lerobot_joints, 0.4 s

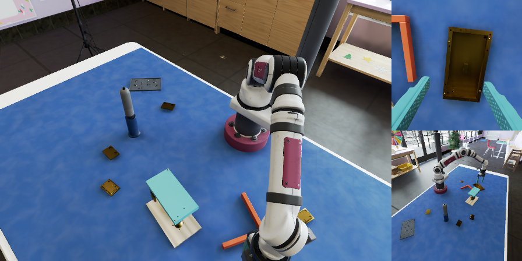R joints -35 52 67 -20 72 49, 417 298 96, 0 0 -100, 55 83 0, 80. Camera 628 296 724, -51 -46 -73, -68 73 2
{"j1.pos": -35.4, "j2.pos": 52.3, "j3.pos": 67.0, "j4.pos": -19.9, "j5.pos": 72.1, "j6.pos": 49.2, "grip.pos": 100}

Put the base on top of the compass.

{"j1.pos": -35.4, "j2.pos": 52.9, "j3.pos": 66.4, "j4.pos": -20.0, "j5.pos": 71.6, "j6.pos": 49.7, "grip.pos": 100}
